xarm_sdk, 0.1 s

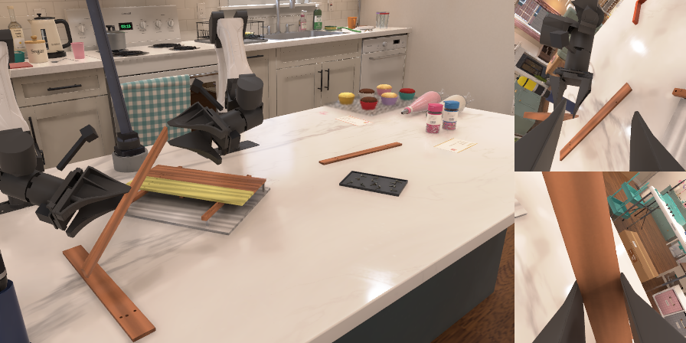R 466 -185 891, 72 64 -29, 52 -22 82, 34. L 338 -20 943, -1 -98 -19, -49 17 -86, 58. Camera 1176 -420 1209, -75 55 -37, 60 80 -3
right.set_servo_cartesian([465.9, -185.4, 891.2, 109.2, -29.2, 122.0])
right.set_gripper_position(390)
left.set_servo_cartesian([337.8, -19.7, 942.6, -102.6, -28.7, -174.5])
left.set_gripper_position(656)

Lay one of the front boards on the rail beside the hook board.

right.set_servo_cartesian([435.4, -154.0, 885.7, 104.2, -29.4, 131.6])
right.set_gripper_position(353)
left.set_servo_cartesian([337.8, -19.6, 942.5, -102.7, -28.7, -174.4])
